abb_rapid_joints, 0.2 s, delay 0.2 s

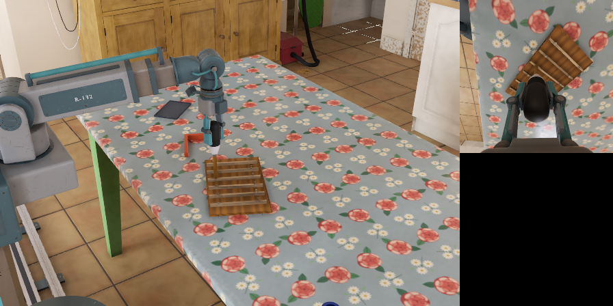R joints 16 96 34 34 0 -96 58, 555 -147 163, 1 0 -100, 96 26 1, 36. Torso joints 605. Base. Camera -124 -1386 914, 44 75 -50, 86 -52 -2
MoveAbsJ [16.4,95.9,34.4,34.4,0.1,-95.6,58.3], vmax, fine, tool0;
g_MoveTo 36.0;
Set_torso [605.2];
Set_base [0.0,0.0,0.0];

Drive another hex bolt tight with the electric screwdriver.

MoveAbsJ [16.4,94.7,34.9,34.9,0.1,-94.9,58.4], vmax, fine, tool0;
g_MoveTo 20.3;
Set_torso [604.2];
